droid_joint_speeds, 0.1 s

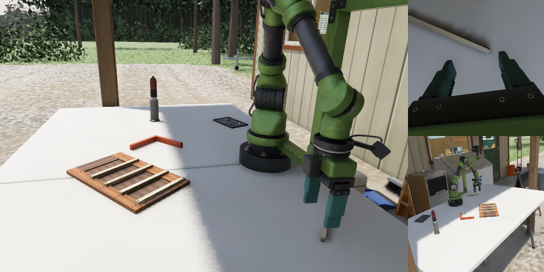R joints -54 25 33 118 -33 50 92, 47 358 60, 0 -1 -100, 10 100 -1, 74. Camera 393 787 382, -22 -92 -33, -97 22 2

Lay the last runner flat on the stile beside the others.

[0.08, 0.08, 0.11, -0.03, -0.13, 0.01, -0.56, 0.64]
